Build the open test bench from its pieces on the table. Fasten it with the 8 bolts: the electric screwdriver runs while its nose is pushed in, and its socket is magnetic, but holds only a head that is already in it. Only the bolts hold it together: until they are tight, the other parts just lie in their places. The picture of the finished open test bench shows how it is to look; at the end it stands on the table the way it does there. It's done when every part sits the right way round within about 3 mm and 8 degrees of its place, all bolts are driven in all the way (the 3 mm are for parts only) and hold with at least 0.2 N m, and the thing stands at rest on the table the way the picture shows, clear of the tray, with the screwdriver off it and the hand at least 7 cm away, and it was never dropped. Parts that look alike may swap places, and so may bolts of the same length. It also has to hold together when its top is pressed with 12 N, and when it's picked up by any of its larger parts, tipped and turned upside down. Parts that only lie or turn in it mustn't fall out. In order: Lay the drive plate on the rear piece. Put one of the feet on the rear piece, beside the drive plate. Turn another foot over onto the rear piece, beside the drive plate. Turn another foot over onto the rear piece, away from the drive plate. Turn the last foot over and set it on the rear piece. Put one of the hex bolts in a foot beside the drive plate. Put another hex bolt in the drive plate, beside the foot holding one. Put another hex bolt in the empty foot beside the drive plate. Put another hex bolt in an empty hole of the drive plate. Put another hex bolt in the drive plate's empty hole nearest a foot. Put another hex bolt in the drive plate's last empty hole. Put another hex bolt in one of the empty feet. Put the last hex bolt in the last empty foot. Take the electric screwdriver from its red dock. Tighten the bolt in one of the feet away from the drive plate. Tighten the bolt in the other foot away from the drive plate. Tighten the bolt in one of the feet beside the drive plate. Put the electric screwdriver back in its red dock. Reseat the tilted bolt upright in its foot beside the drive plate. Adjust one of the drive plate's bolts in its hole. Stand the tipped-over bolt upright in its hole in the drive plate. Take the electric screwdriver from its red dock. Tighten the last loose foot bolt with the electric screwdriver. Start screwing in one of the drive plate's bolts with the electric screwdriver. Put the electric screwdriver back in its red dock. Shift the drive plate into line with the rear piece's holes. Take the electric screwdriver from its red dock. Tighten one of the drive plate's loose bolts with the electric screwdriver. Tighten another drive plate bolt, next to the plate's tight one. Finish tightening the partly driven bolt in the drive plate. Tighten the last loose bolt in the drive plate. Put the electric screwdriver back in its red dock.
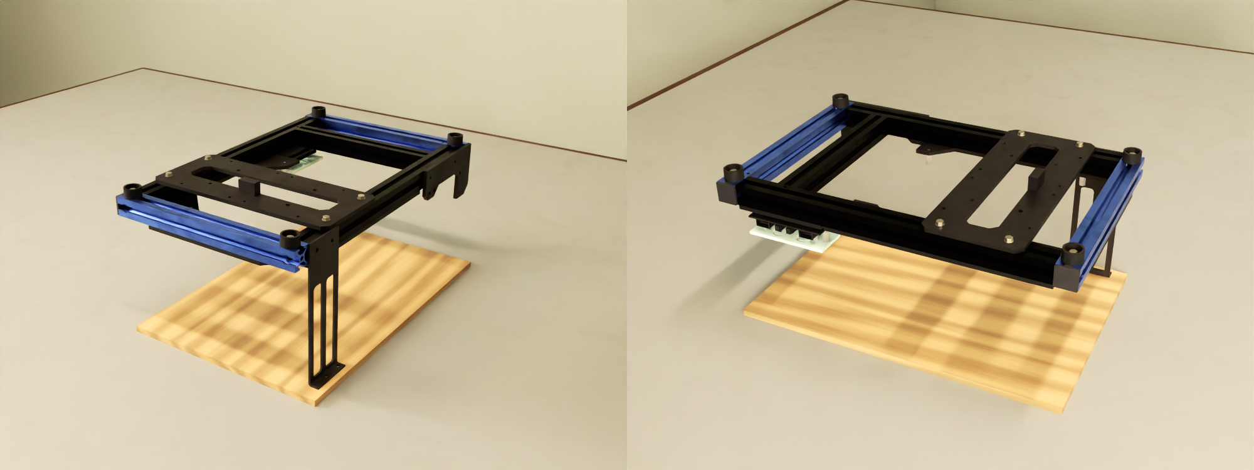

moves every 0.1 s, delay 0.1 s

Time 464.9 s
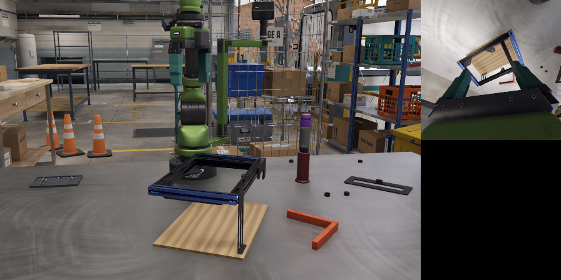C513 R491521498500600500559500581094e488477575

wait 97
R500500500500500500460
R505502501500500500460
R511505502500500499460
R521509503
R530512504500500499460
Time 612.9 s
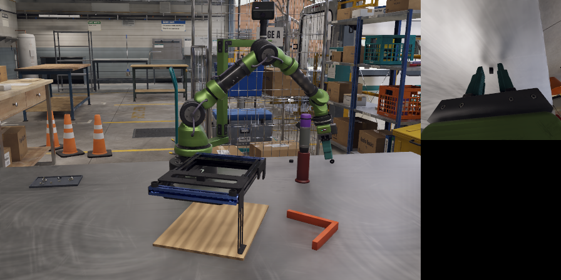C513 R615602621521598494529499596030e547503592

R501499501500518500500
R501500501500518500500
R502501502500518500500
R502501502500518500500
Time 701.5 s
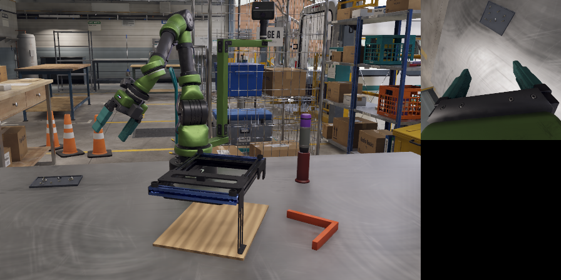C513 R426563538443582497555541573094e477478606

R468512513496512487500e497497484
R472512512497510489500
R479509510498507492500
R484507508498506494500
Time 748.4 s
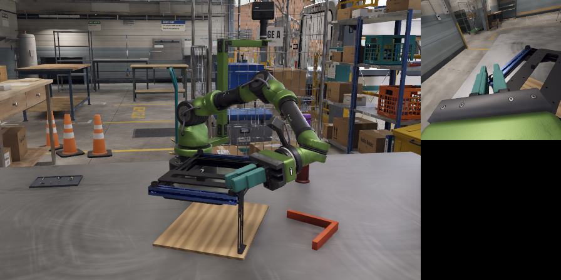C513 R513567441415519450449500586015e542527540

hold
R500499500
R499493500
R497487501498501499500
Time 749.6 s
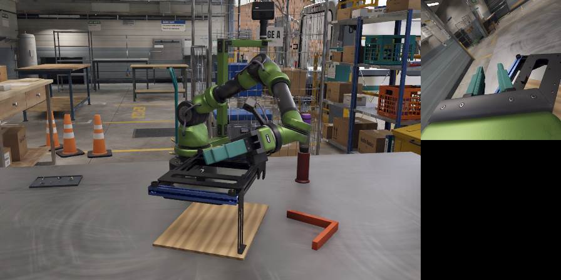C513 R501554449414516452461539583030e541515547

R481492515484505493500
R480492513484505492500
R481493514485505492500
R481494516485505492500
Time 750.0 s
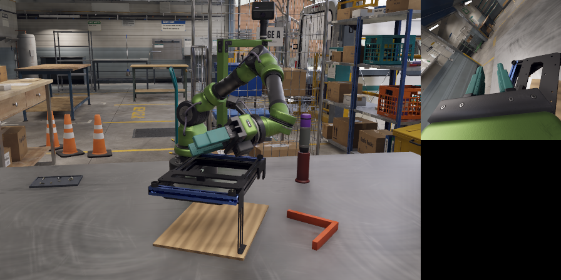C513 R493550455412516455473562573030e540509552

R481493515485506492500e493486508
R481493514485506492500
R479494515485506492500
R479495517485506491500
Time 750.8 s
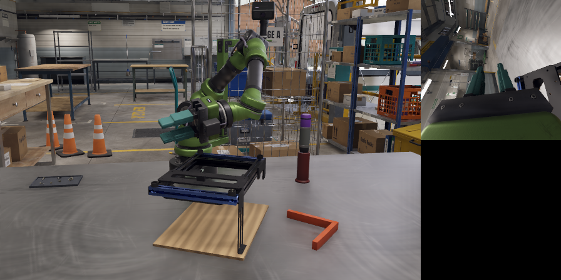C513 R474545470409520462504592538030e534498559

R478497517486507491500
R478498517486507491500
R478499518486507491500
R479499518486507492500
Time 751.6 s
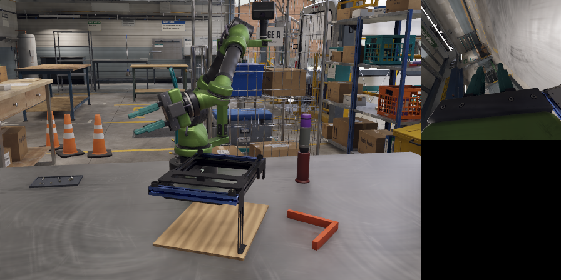C513 R455545485409530470534594492030e524488567

R477503518487508491500
R477504518487508491500
R478505518487509490500
R480505518487509490500
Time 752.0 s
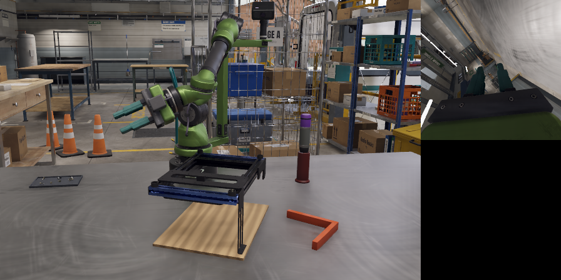C513 R444546493411538475545584469030e517484570

R480506518488509491500
R479507517488509491500
R479508518488509490500
R479508518488510490500
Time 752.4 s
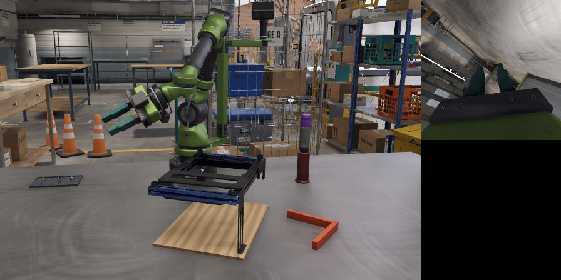C513 R435549501414547479550568447030e509480574

R479508518489510490500
R478509518489510490500e473494511
R479509518489510490500
R479509519489511490500
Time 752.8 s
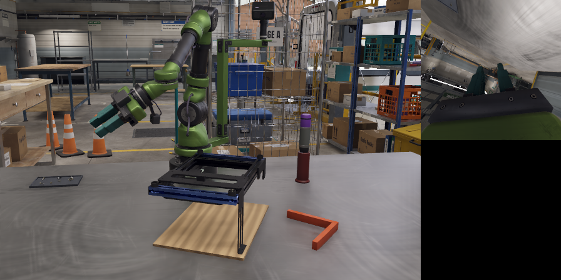C513 R425553509420557483550549429030e498477578

R480511518490511490500
R480512517490511490500
R481513517490511490500
R482513517491512490500
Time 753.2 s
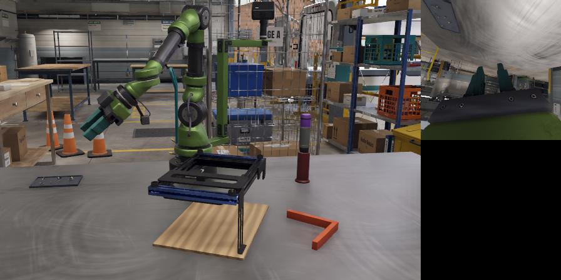C513 R416558517427567486543529415030e491476581

R482513517491512490500
R481514518491512490500
R482514519492512490500
R483514519493512489500
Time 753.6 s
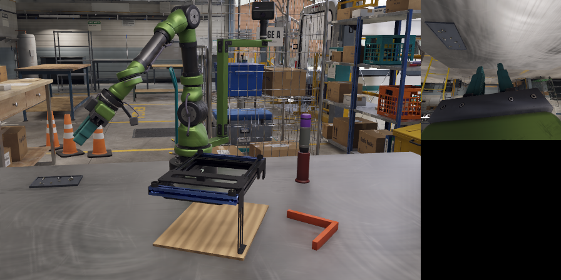C513 R408564525436576489529511405030e482476583

R483514518493513489500
R483515517493513490500
R483516518493513490500
R484517518494513489500
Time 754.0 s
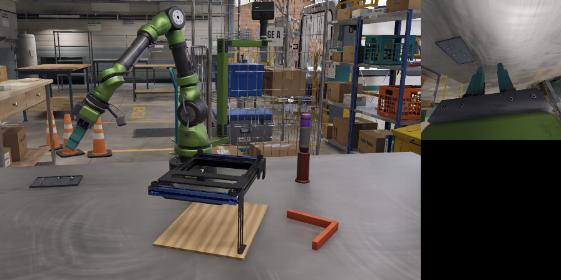C513 R400571532447585492511497401030e470478588

R485517518495513489500e474509511
R487517517495513489500
R488517517496514489500
R487518517497514489500
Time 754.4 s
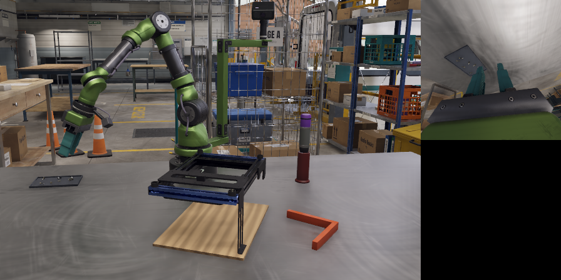C513 R394578540462592494489489401030e458482594

R487518516497513489500
R488518517497514489500
R488518517498514489500
R489518516499514489500
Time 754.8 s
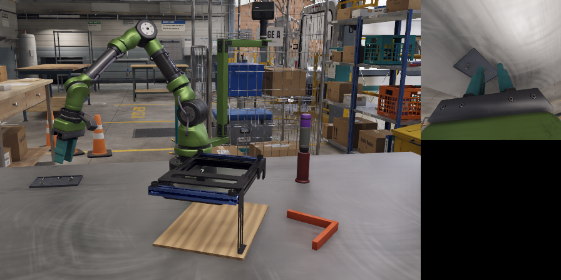C513 R388586548477597497466489407030e446488599

R490519516499514489500
R492519516500514490500
R494518514500512491500e482518508
R495515511500509493500e483518510
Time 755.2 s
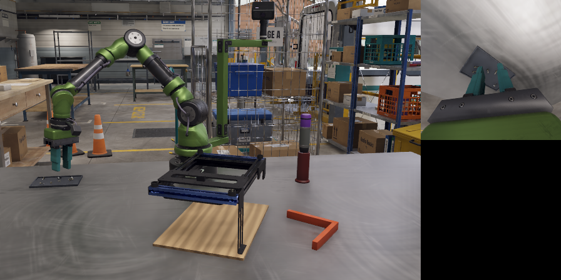C513 R384595555493600499445496416030e437496601

R497513508501506495500
R498511505501503497500
R499509502
R499506500
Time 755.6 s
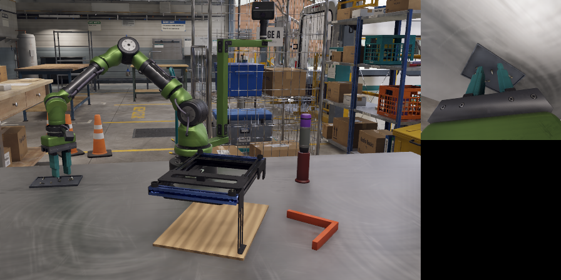C513 R383600558500600500439500421030e431502604

hold
hold
R500500501
hold
R500500500
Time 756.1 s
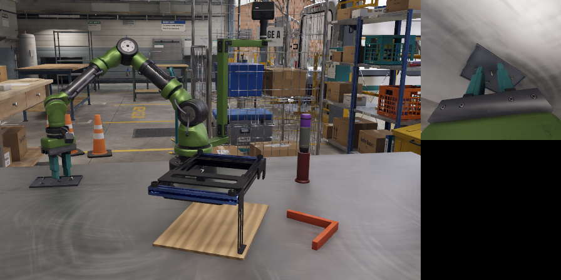C513 R383602558500600500439500421030e430503604

hold
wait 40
R500500500500501500483
hold
R500501500
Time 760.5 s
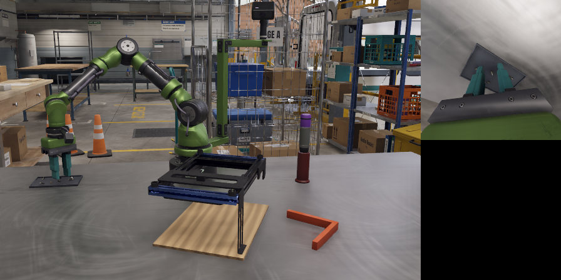C513 R383602558500600500438500421030e430503604

R500503501
R500505501e497505505
R500505501
R501506500e496507506
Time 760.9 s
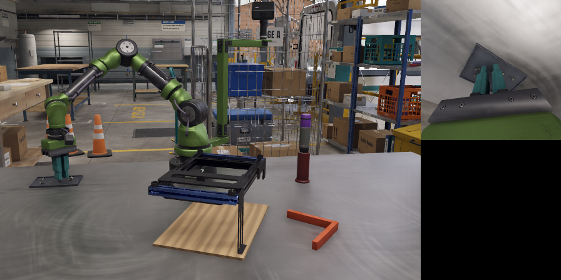C513 R383603558500600500438500421013e429504605

R501506500500499500500
R500506500
R499506500
R499505500
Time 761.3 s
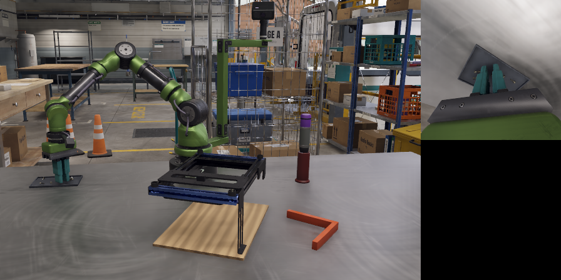C513 R383606558500600500439500421013e428506606

R499503500
R500502500
R500501501500500500487
hold
hold
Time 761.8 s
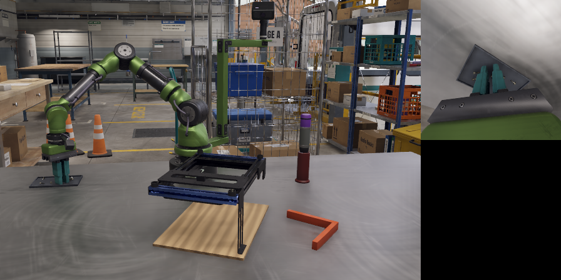C513 R382607558500600500439500421013e427507606

hold
hold
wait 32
R501496499
R501489498500499501500
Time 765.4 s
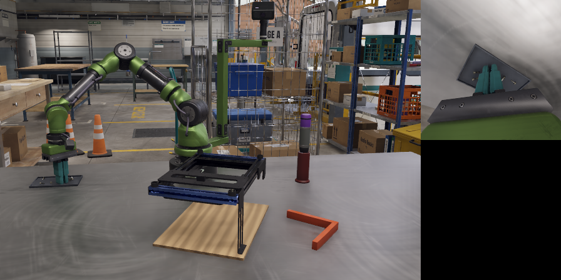C513 R382607558500600500439500421006e427507606

R503482495500495504500
R506479492500491507500
R508477488500489509500
R509475485500487510500
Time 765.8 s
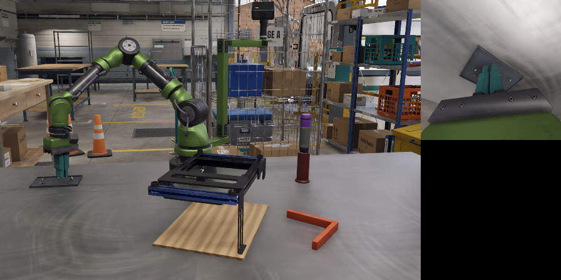C513 R384600556494600500445497416006e432502606

R509476484501486511500
R509479484502486511500
R510480483503486511500
R510480483503486511500
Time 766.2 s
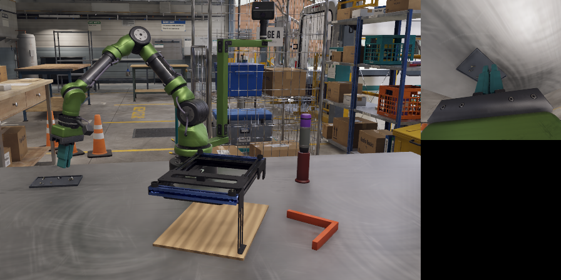C513 R388589550478597498465490407006e441493603

R511481484504486511500
R512481486505486511500
R514481485505486511500
R515483485505487511500
